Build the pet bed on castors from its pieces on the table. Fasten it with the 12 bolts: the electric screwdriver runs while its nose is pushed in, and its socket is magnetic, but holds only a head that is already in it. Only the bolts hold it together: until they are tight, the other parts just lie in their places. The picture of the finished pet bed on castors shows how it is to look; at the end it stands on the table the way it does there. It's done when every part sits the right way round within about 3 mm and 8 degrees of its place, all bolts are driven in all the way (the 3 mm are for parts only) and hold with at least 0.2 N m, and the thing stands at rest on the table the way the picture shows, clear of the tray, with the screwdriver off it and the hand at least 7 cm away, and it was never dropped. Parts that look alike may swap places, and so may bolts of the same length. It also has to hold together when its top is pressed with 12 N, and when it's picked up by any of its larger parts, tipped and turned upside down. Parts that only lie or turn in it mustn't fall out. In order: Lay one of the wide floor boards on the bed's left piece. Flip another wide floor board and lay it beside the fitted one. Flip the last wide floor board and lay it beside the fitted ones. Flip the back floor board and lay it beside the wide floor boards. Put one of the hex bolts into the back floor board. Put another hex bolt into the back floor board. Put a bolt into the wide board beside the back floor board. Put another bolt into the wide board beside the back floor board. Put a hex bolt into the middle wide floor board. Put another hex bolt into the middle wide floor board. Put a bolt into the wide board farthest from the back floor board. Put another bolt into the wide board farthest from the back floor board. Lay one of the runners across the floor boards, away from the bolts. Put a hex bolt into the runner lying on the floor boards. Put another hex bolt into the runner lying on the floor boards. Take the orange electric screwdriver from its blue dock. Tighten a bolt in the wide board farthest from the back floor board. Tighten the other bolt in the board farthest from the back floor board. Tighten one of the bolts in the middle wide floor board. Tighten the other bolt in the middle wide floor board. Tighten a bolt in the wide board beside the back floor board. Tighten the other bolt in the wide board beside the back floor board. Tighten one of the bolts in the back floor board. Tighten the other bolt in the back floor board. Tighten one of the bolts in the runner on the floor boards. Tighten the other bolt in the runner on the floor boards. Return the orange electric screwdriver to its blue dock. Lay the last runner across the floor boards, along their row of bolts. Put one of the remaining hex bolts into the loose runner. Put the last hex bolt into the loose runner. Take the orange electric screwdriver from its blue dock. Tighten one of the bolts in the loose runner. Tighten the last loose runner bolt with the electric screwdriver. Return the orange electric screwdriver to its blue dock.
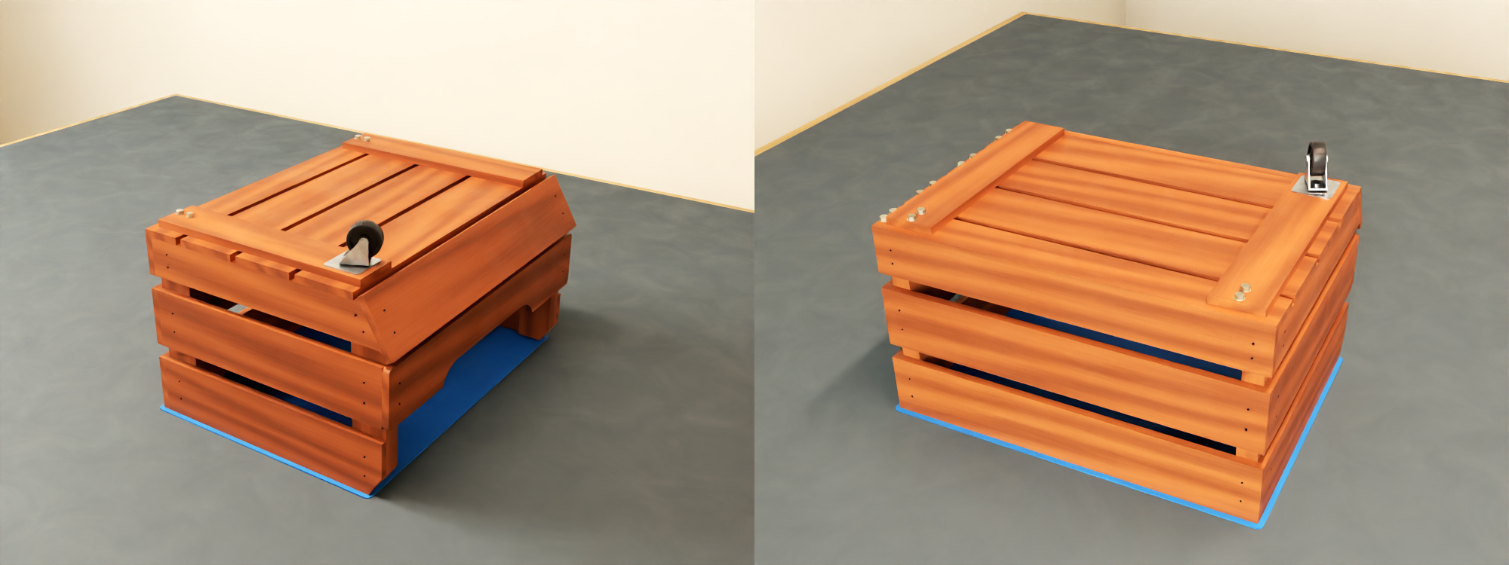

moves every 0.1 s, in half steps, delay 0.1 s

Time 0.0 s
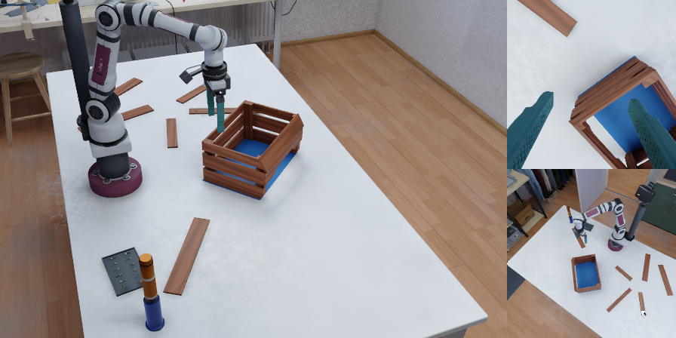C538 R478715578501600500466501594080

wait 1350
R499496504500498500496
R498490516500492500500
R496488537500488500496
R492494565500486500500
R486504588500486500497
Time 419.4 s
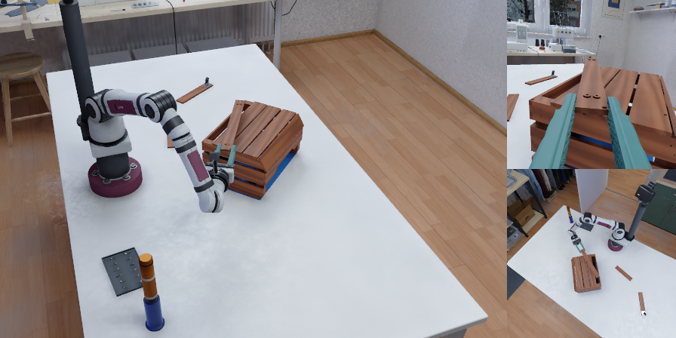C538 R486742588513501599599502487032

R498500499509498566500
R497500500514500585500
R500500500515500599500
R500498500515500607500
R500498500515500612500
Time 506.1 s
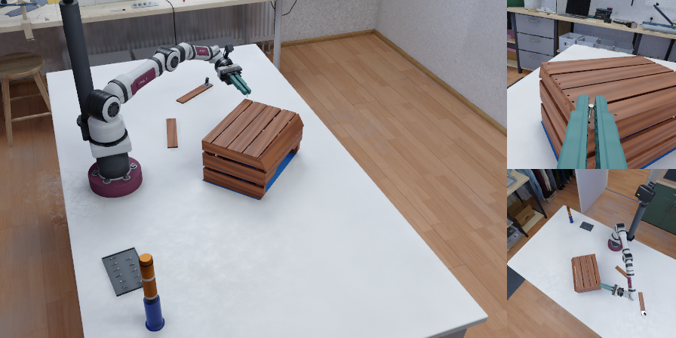C538 R501743669551517416415496448006

hold
hold
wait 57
R498502499498500499500
R500504497
R500504497
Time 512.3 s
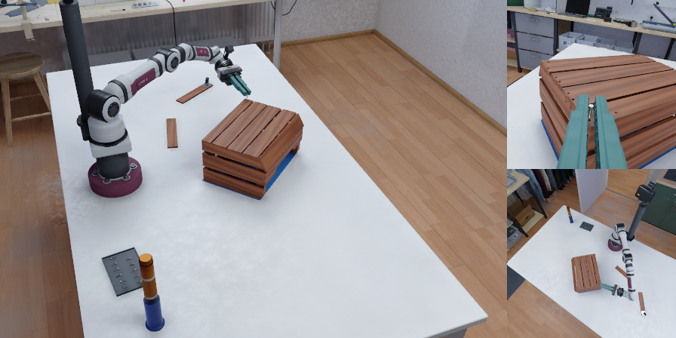C538 R501743669551516416415496448006

R501504498
R500502500
hold
hold
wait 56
R502500501
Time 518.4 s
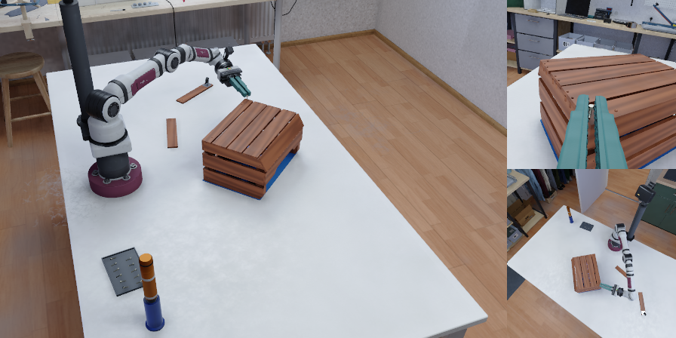C538 R501744668551516415415496448006

hold
hold
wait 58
R500502500
R500504500
R500504500
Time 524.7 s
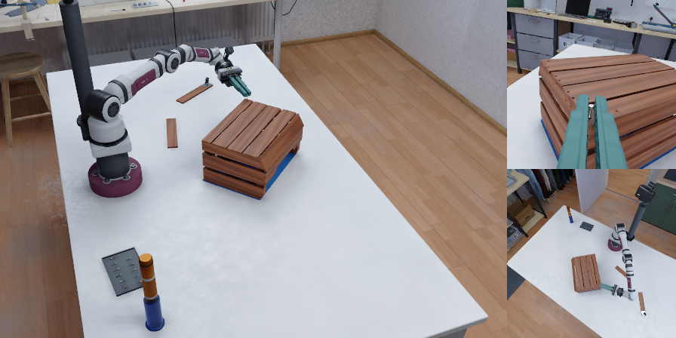C538 R501744668551516415415496448006

R500504500
R500504500
R500504500
R500504500
hold
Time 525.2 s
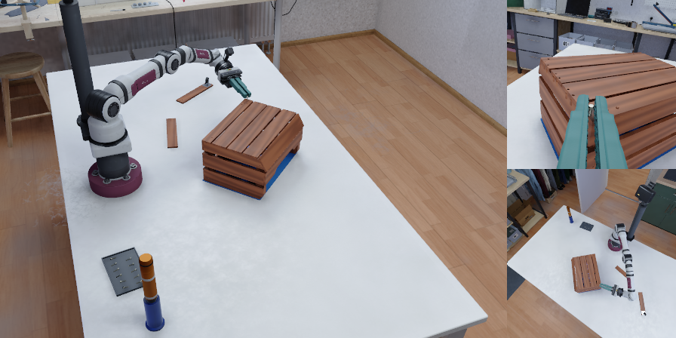C538 R501745668551516415415496448006

R500504500
hold
R500504500
R500504500
hold
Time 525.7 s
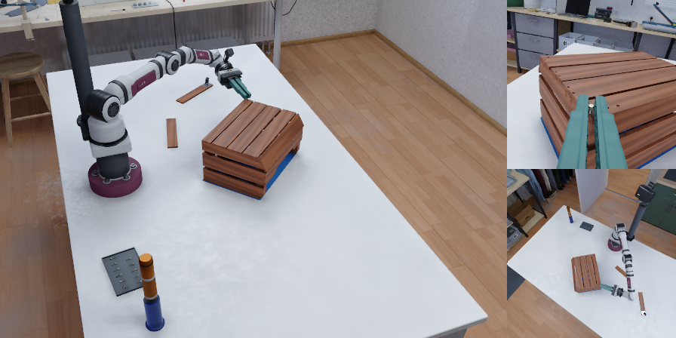C538 R501746668551516415415496448006

hold
hold
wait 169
R500500500502500501514
R500500500502500501505
R500500500500500500500
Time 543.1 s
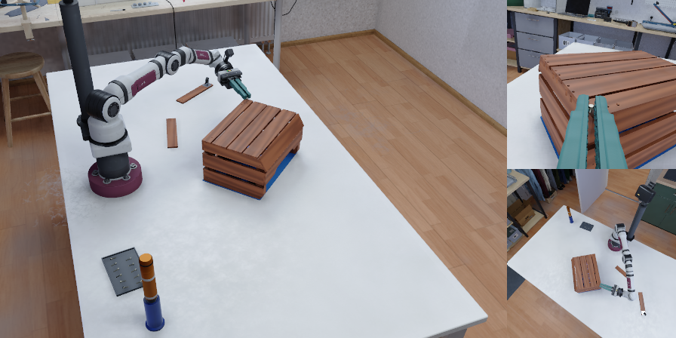C538 R501746668551517416415496448006

hold
hold
R500488500503502500500
R500474497504504498500
R498472486511510496500
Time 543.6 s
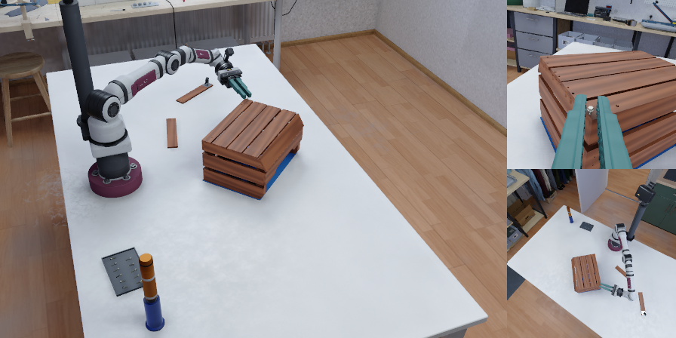C538 R501744668550517415414497449011

R497478469521518493500
R498484442526522490500
R498486416529524490500
R493492400527524491500
R490496394526524493500
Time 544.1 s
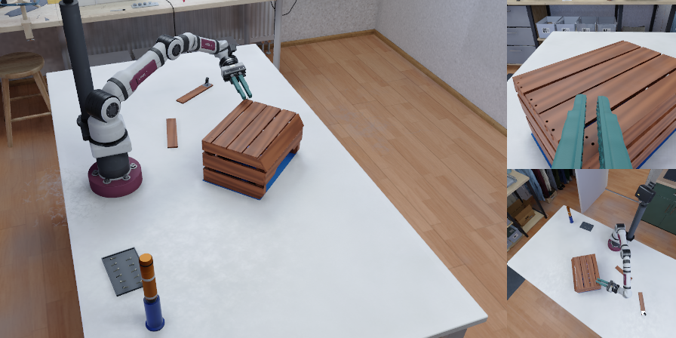C538 R500740655538531413408512464011

R485502391523522493500
R483504389522520492500
R478504390521518493500
R473504389521518493500
R472504391519518495500
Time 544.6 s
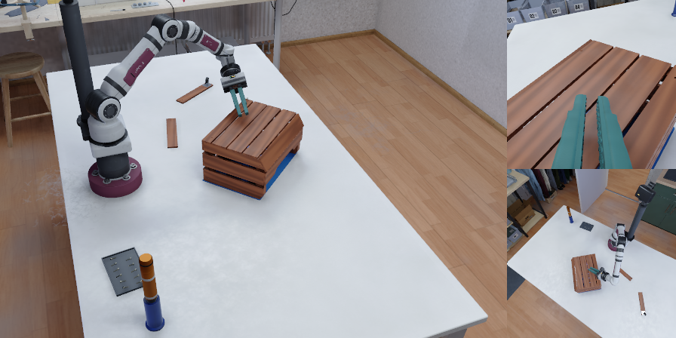C538 R497740627526546415404523483011

R472506394519518495500
R468508395518518494500
R464510394518516494500
R460514394518516494500
R457516394518516494500
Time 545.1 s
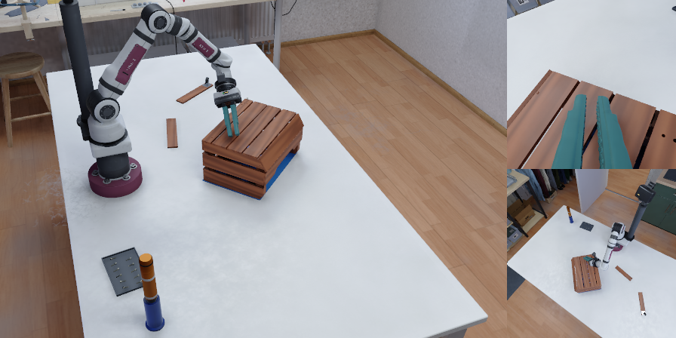C538 R489743599517559421405530502011

R456516398518518494500
R455516403518516497500
R451516404519516495500
R448516405518516494500
R446518408518518494500
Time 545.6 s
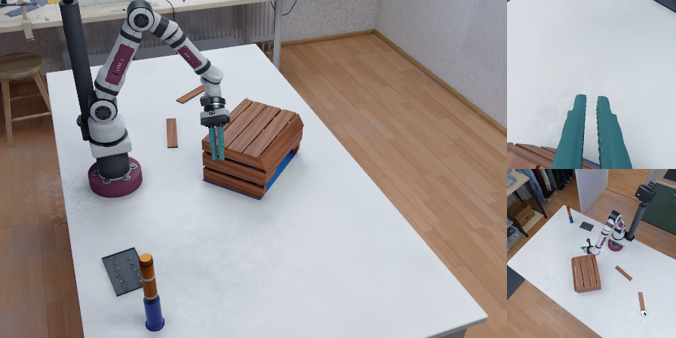C538 R478747574510572431408533521011

R444520409518518494500
R444522409518516494500
R444524409518516494500
R442524410518518494500
R439524410518518494500
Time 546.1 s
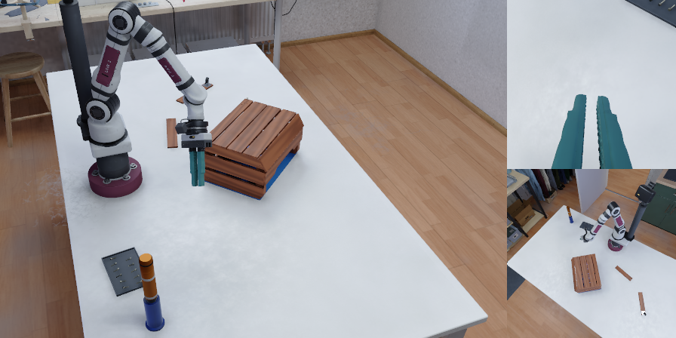C538 R464753550505582443415533541011

R439526413518516494500
R439526413518516494500
R438526414518518494500
R435526418518518494500
R436526420518518494500
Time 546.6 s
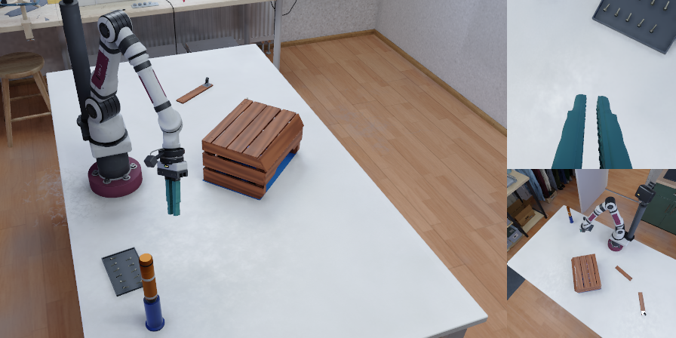C538 R449760528503591459425529559011

R436528420518518494500
R433532421519518495500
R427534421521518493500
R425536424521520493500
R425538430522520492500
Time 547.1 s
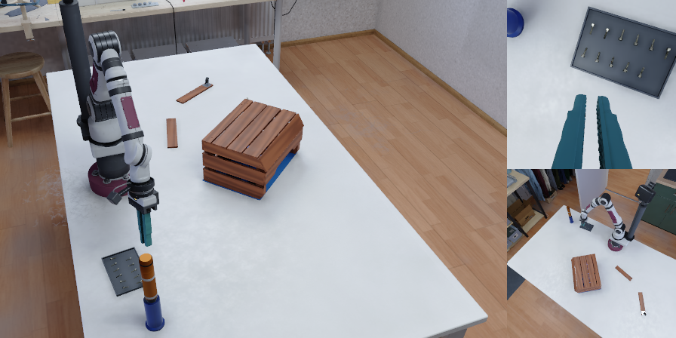C538 R432768508504597476438521575011

R429544441525522492500
R435550450527524491500
R452550464526524493500
R469548478523520493500
R486542489517514495500
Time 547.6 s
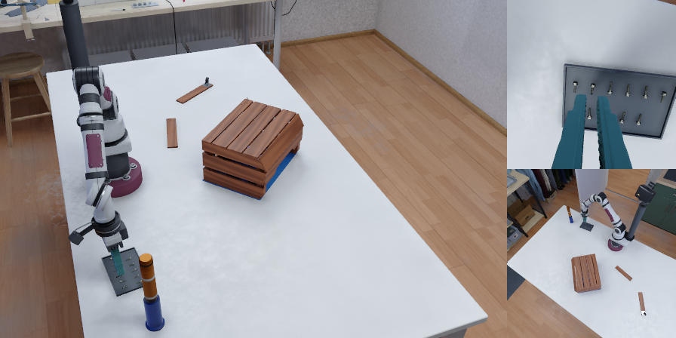C538 R417779495509600499456505589011

R495538496507508498500
R500524497501504498500
hold
hold
hold
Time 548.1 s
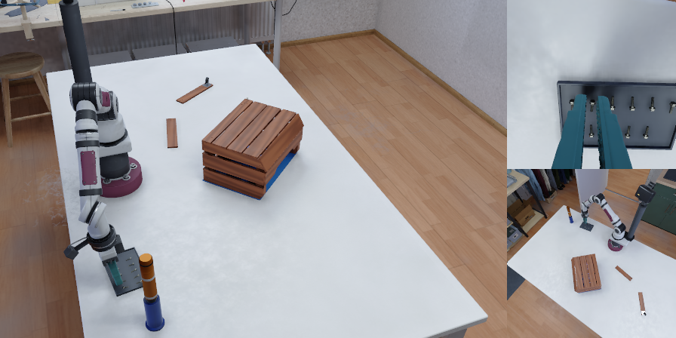C538 R416785494511599504461501592011

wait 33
R500502503
R499506504
R499510504
R499512502
R500510500
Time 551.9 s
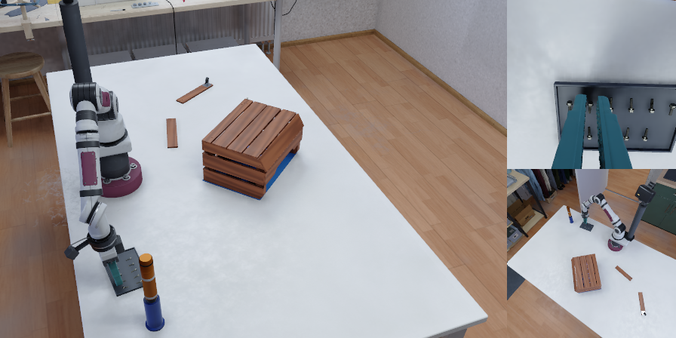C538 R416787495511599504460501592011

R500508500
hold
hold
R501500498500500500489
hold
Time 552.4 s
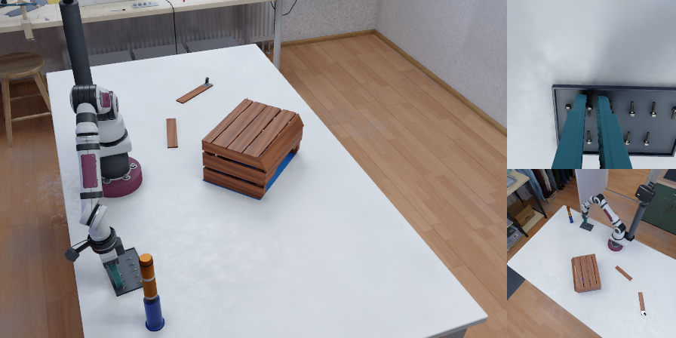C538 R416788495511599504460501592011

R500500500
hold
hold
R500496500
R500490500
R500486500
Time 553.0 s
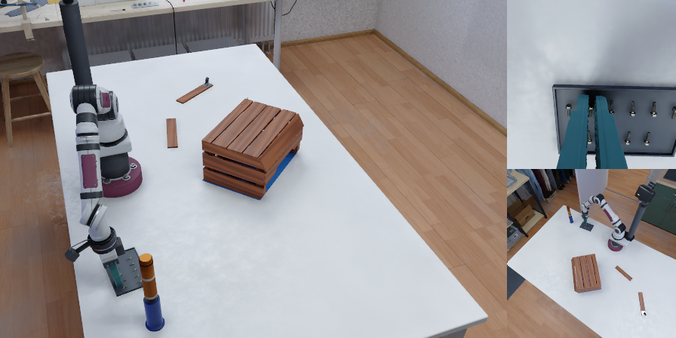C538 R416788495511599504460501592006

R500486500
R500490500
hold
R500498500
hold
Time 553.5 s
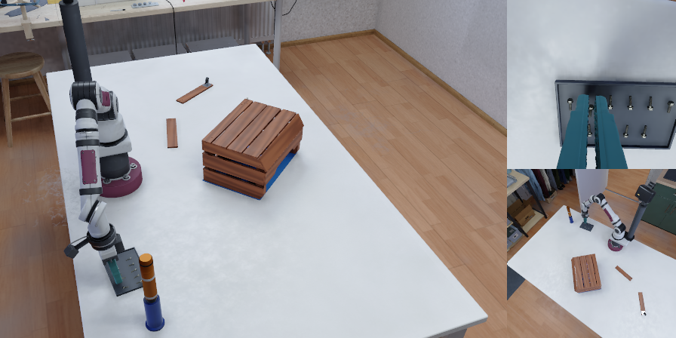C538 R416785495511599504460501592006

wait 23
R500496500500502503500
R500488503502506507500
R508474512504512514500
R521460525507518521500
R539454541510520526500
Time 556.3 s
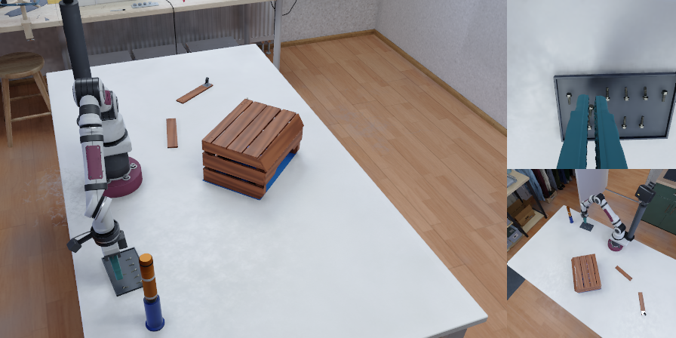C538 R418780497502600506468496595006

R556452555512522527500
R566456568511522524500
R570458576510520523500
R569460581509518520500
R565462582509518520500
